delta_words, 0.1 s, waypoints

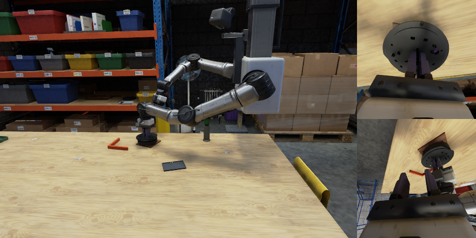R -164 403 1455, -35 91 -24, 57 0 -82, 38. L -213 520 1321, 0 100 0, -87 0 49, 7. Base. Camera 583, -1 31 95, 100 3 0

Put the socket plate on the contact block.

R left 1 near 1 L down 2 tipaway 0 close 7 B500500500
